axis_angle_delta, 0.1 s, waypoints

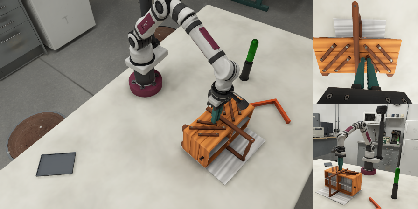R 443 -89 174, 0 -1 -100, -20 -98 1, 6. Camera 645 -603 921, -44 45 -78, 77 64 -6

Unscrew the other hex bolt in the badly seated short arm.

position: 0.0 0.0 -0.1; rotation: 0.10 -0.19 0.98 0.6; gripper: 0.4
